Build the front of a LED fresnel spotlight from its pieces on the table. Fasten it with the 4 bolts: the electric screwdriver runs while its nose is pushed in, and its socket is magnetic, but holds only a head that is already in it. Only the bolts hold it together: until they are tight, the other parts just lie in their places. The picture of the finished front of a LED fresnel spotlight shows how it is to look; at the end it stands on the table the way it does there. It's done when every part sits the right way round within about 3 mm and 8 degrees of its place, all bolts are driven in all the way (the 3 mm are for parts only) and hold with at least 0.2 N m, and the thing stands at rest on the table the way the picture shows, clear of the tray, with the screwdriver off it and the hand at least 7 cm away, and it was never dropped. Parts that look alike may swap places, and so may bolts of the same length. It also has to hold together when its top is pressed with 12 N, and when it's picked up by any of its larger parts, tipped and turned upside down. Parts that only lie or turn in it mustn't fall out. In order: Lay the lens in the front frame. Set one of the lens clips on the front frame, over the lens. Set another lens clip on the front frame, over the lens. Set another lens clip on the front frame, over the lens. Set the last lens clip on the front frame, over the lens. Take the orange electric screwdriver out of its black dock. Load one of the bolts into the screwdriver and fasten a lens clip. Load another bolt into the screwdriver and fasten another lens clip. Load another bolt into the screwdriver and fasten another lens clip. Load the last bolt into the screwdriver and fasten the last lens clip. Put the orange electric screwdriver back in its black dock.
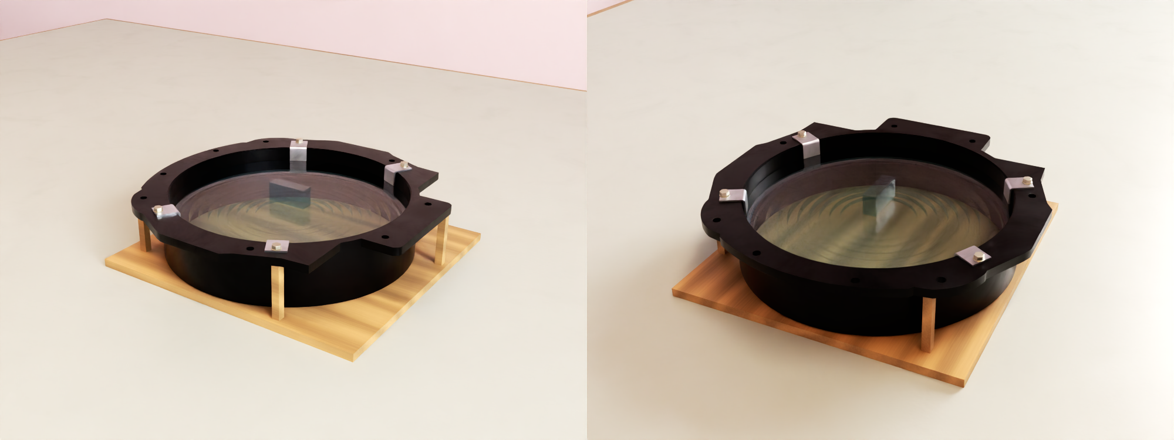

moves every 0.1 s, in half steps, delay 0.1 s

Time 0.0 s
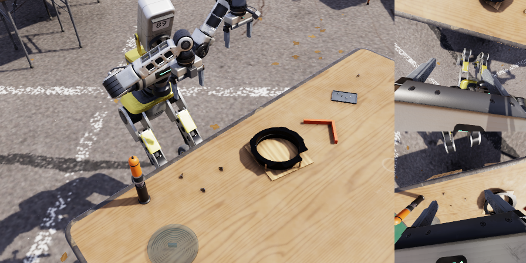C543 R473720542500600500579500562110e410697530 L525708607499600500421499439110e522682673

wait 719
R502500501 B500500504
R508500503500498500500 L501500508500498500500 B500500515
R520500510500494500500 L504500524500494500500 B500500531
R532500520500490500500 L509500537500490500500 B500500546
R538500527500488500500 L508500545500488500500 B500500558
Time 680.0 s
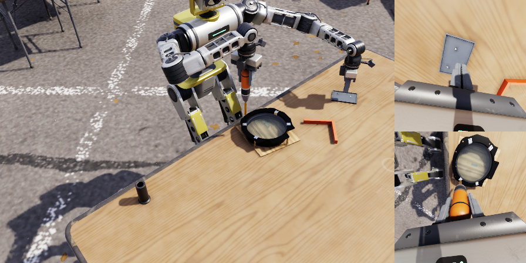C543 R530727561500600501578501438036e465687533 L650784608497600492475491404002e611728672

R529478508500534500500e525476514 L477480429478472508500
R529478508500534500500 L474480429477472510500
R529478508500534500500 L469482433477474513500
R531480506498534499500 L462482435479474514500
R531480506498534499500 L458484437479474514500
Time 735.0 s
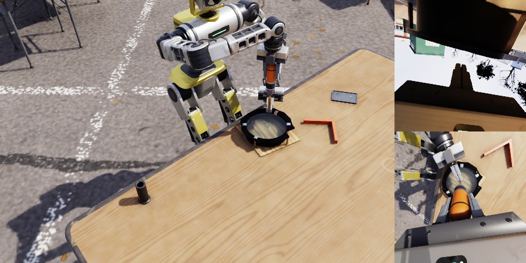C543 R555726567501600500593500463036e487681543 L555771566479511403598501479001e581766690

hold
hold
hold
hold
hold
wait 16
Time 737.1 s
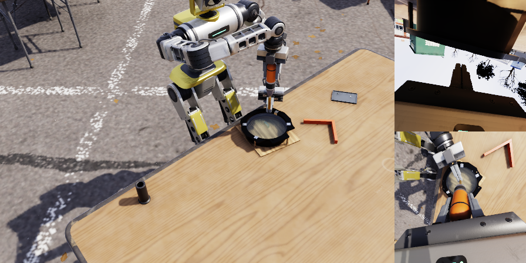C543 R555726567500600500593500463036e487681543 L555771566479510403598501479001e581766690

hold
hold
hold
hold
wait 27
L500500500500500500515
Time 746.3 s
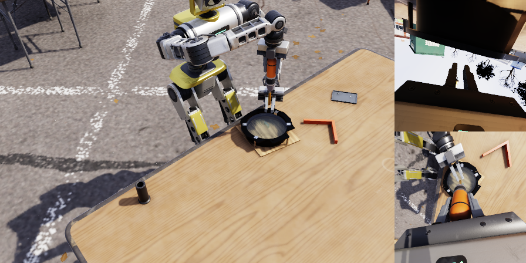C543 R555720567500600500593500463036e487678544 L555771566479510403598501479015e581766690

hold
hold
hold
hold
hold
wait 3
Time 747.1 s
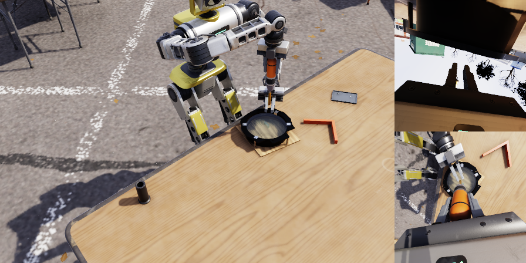C543 R555720567500600500593500463036e487678544 L555771566479510403598501479015e581766690

hold
hold
hold
hold
hold
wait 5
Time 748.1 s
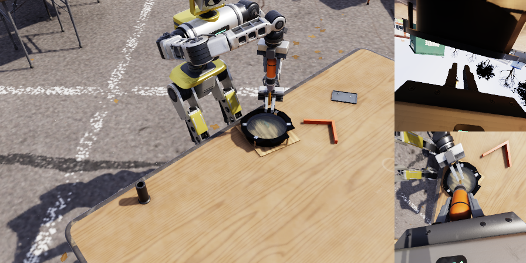C543 R555720567500600500593500463036e487678544 L555771566479510403598501479015e581766690

L500500503
L504498511e499498512
L514496518502500494494
L526494525507502488500e523476523
L538494527510504480500
L548494522512504474500e546454516
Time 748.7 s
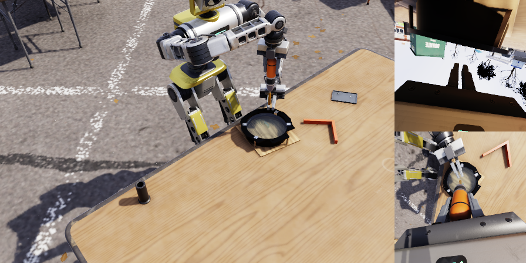C543 R555720567500600500593500463036e487678544 L557770569480512403598498479008e583763694

R502496504 L554494519516506469500e547450511
R505494506 L554494519516508469500
R512496514 L554498519516508469500
R522502524 L554500519516508469500
R531514535 L555500520518510471500
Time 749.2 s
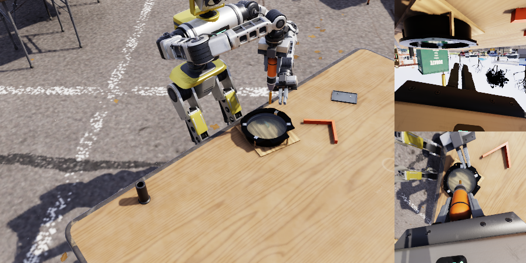C543 R556720568500600500593500463036e488678545 L572769575480532408592474471008e596748697

R536528541 L557502521518512471500
R535536540 L558502523517512472500
R527538534 L558502523517514472500
R517534524 L558502520518516471500
R509524512 L558502520518516471500
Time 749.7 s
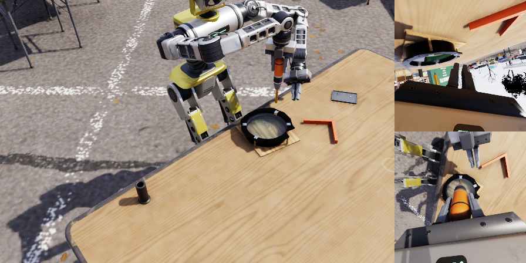C543 R564727577500600500593500463036e498681551 L586769581482550415580458458008e606729698

R504512505 L558502523518518474500
L558504523518518474500
L560504521518520474500
L560506521520520475500
L558506523518520476500
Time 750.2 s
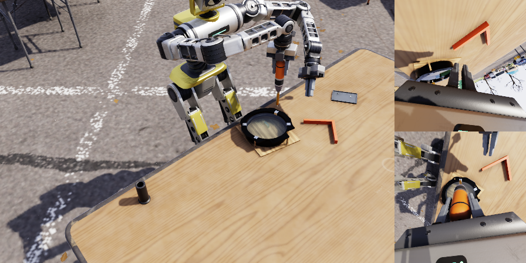C543 R566732580500600500593500463036e499683551 L603770587484569429557448436008e608724697

R498496499500502500500 L558506523518522476500
L558508523518524476500
R500498500 L558508523519524479500
L558510523519522479500
L558510523520524480500
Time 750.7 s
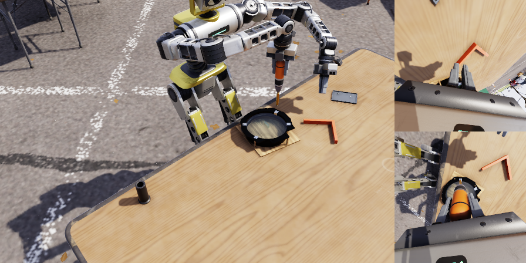C543 R566732579500600500593500462036e499683551 L619772593487583446530451418008e609723693

L557512524519524482500
L556512523518524484500
L556514523521524483500
L556514523522526484500
L556514523521526486500
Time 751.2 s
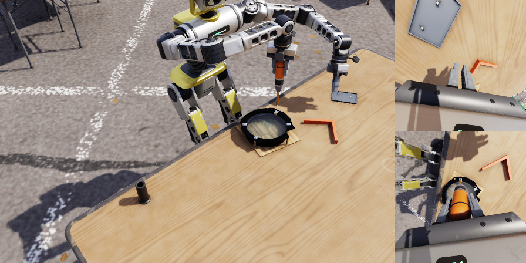C543 R566732580500600500593500462036e499683551 L635775599491593464502464407008e611723685

L556512523520526488500
L556514523520528488500
L556516523521528489500
L556518523522528492500
L554518522522526492500e502486446
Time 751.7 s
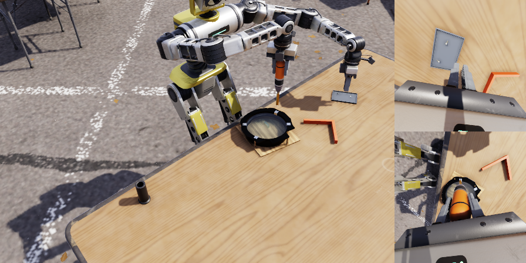C543 R566732580500600500593500462036e499683551 L650779606495599484474484405008e612723674

L546522518519524492500
L537526514512518494500
L523530510508510496500
L511524506504504498500
L502516501
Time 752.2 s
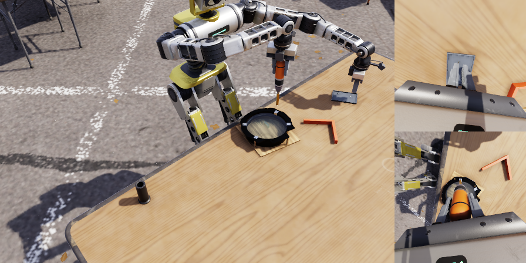C543 R566732580500600500593500462036e499683551 L661786610499600499456499410008e612722662

hold
hold
hold
hold
hold
hold
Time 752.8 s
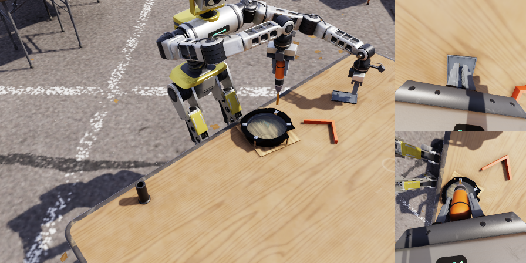C543 R566732580500600500593500462036e499683551 L662788610499600500456499410008e611723661

hold
hold
hold
hold
hold
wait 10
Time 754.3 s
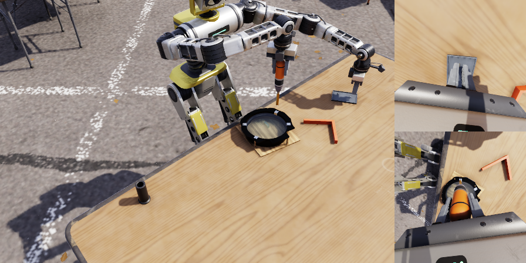C543 R566732580500600500593500462036e499683551 L662788610499600500456499410008e611723661

hold
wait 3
R500498500
R500508500
R502518501
R501520498
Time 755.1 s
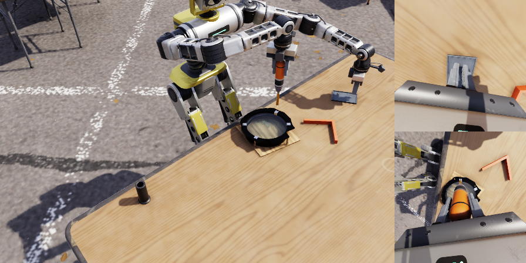C543 R566733580500600500593500462036e499683551 L662788610499600500456499410008e611723661

R501518498
R500514500
R499510502
R500506500
R500504500
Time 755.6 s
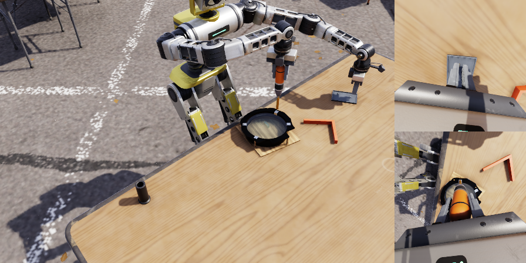C543 R566738579500600500593500462036e500686550 L662788610499600500456499410008e611723661

R500504500
R500504500
hold
R500500500
hold
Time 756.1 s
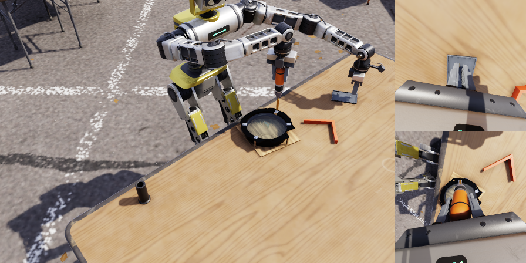C543 R566739579500600500593500462036e500686550 L662788610499600500456499410008e611723661

hold
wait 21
R500500500
R500502500
R499502502
hold
